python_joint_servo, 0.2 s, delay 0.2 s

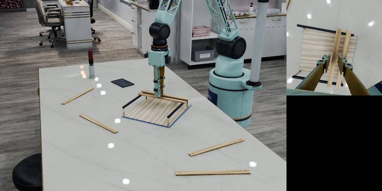R joints -18 25 130 1 25 60, 562 175 101, 1 1 -100, -68 -74 -1, 33. Torso joints 7. Base. Camera 1126 1827 786, -25 -89 -38, -96 28 -1
arm.servo_j([-0.312, 0.436, 2.262, 0.010, 0.438, 1.046])
arm.gripper.move(0.033)
torso.move(0.007)
base.move(0.000, 0.000, 0.000)

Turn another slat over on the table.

arm.servo_j([-0.214, 0.444, 2.142, 0.011, 0.559, 0.718])
arm.gripper.move(0.048)
